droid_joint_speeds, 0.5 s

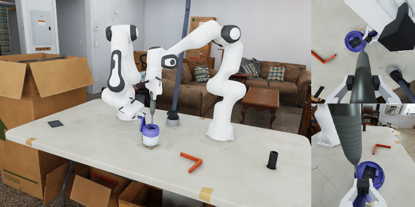R joints -27 7 51 151 95 60 -155, 390 -53 182, -10 94 -34, 99 11 0, 1. L joints 19 -12 31 136 7 54 -1, 366 -4 295, 1 0 -100, -71 -70 0, 33. Camera 1617 576 662, -87 -39 -28, -42 91 4

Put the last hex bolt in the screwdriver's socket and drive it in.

[0.00, 0.00, 0.00, 0.00, 0.00, 0.00, 0.00, 0.93, 0.00, 0.00, 0.00, 0.00, 0.00, 0.00, 0.00, 0.75]
